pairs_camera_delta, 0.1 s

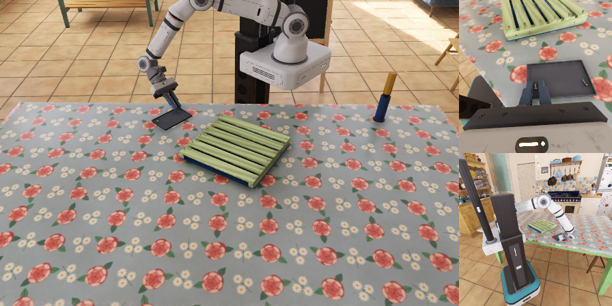R -230 -205 1630, 57 82 -2, -69 46 -56, 12. Base. Camera 1672, 0 -77 -64

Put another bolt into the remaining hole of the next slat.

position x=+0 y=+4 z=+2 rotation rx=+0.5 ry=-3.5 rz=-2.9 | base forward=+0 left=+0 turn_left=+0.0
